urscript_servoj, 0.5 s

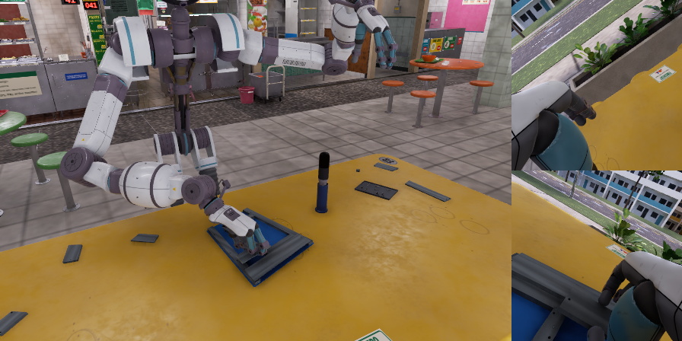R joints 50 31 -53 95 26 -44 35, 742 -23 792, 15 23 -96, 91 35 22, 20, tips 25 31 133, 25 87 135, 9 55 79. L joints 65 71 -13 113 72 -96 26, 612 477 1299, 0 0 -100, -100 0 0, 119, tips 21 14 152, 30 -130 154, 6 -130 154. Torso joints 521. Base. Camera 1529 -367 1458, -83 38 -42, 43 90 -3
servoj([0.8664, 0.5448, -0.9241, 1.6527, 0.4544, -0.7708, 0.6099]) # right
rq_move(213) # right
set_thumb([0.025, 0.031, 0.133]) # right
set_index([0.025, 0.087, 0.135]) # right
set_middle([0.009, 0.055, 0.079]) # right
servoj([1.1364, 1.2320, -0.2334, 1.9687, 1.2549, -1.6729, 0.4549]) # left
rq_move(0) # left
set_thumb([0.021, 0.014, 0.152]) # left
set_index([0.030, -0.130, 0.154]) # left
set_middle([0.006, -0.130, 0.154]) # left
set_torso([0.521])
set_base([0.000, 0.000, 0.0000])

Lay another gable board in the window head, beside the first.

servoj([0.8644, 0.5468, -0.9345, 1.6387, 0.4479, -0.7467, 0.6211]) # right
rq_move(245) # right
set_thumb([0.025, 0.037, 0.131]) # right
set_index([0.026, 0.080, 0.133]) # right
set_middle([0.009, 0.056, 0.079]) # right
servoj([1.1387, 1.2321, -0.2319, 1.9687, 1.2563, -1.6736, 0.4554]) # left
set_base([0.000, 0.000, 0.0004])
